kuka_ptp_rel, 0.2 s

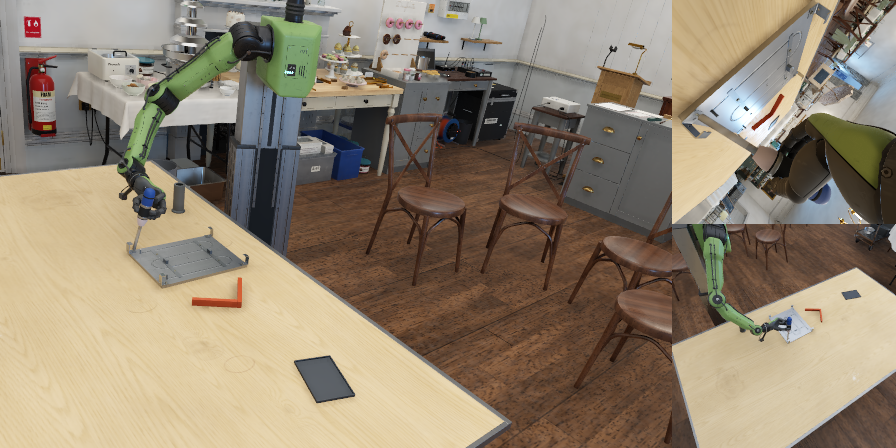R joints -22 48 63 44 -55, 409 -520 905, 92 -40 -5, 38 90 -22, 25, tips 16 29 123, 24 69 125, 7 69 124, -10 43 56. Torso joints 821. Base. Camera 2065 -723 1657, -82 41 -40, 38 91 15

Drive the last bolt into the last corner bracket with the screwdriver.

PTP_REL {A1 0.51, A2 -0.23, A3 -1.60, A4 2.28, A5 0.61}
GRIP(10.6)
